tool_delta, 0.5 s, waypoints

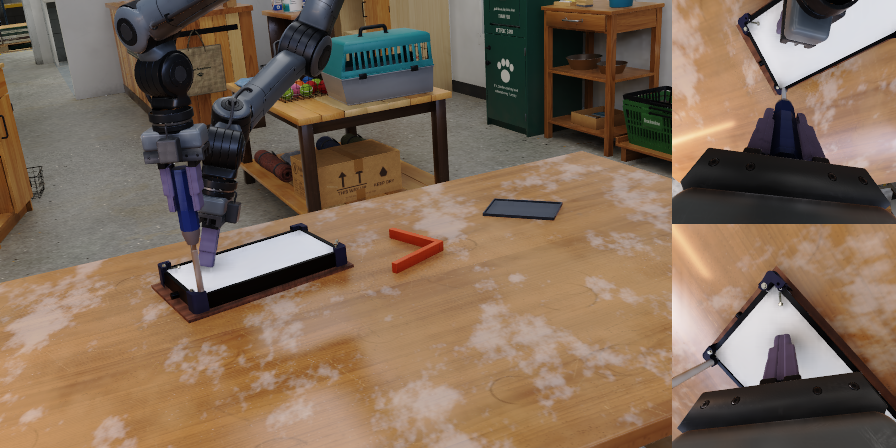R -290 535 1321, -26 95 -17, 2 18 98, 0. L -281 381 1196, 0 100 -1, 100 0 -10, 30. Base. Camera 583, -3 35 94, 100 10 0

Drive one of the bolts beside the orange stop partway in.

R499502503500500500502 L500502486500500500470
